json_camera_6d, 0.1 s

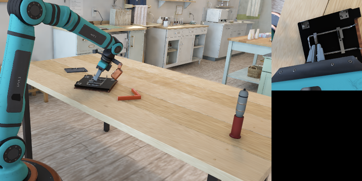R -233 -74 1638, -49 80 35, 16 -31 94, 6. Base. Camera 1297, 7 -94 -32
{"arm": {"position": [-0.233, -0.074, 1.638], "rotation": [-0.860, -0.509, -0.026, 0.155, -0.310, 0.938], "gripper": 0.006}, "base": [0.000, 0.000, 0.000]}

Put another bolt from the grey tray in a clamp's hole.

{"arm": {"position": [-0.233, -0.071, 1.638], "rotation": [-0.861, -0.508, -0.025, 0.156, -0.309, 0.938], "gripper": 0.000}, "base": [0.000, 0.000, 0.000]}
